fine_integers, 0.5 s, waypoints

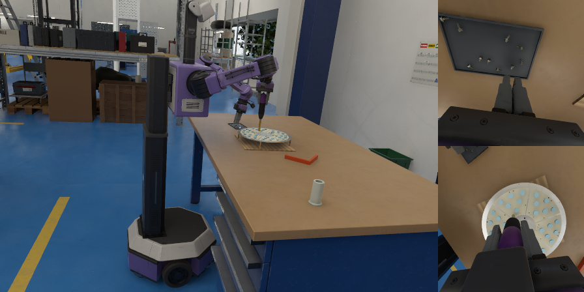R 499 20 229, 8 22 -97, 94 -35 0, 36. L 457 297 45, -23 0 -97, 0 -100 0, 7. Base. Camera -311 -1701 523, 30 91 -29, 95 -29 8
49948,1997,22881,-24559,-17093,-2822,3565,45659,29667,4471,31165,-9,-3698,681,0,0,0

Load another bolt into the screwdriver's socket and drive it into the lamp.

49906,1996,23063,-24501,-17002,-3019,11,45673,30013,3144,31197,-1031,-4113,840,-10,-1,-2
